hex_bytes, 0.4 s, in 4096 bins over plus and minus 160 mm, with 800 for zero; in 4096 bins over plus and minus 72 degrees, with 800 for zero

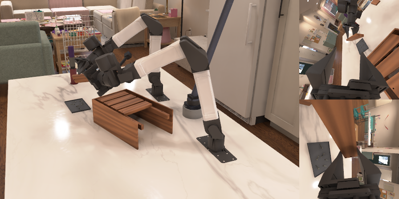R -326 515 1481, -56 42 -71, -30 -91 -30, 42. L -197 430 1308, -51 24 83, 49 87 6, 70. Camera 1443, 0 40 92, 100 0 0

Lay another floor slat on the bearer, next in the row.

C30A3B81874A9D493D9198008008008008008000FC
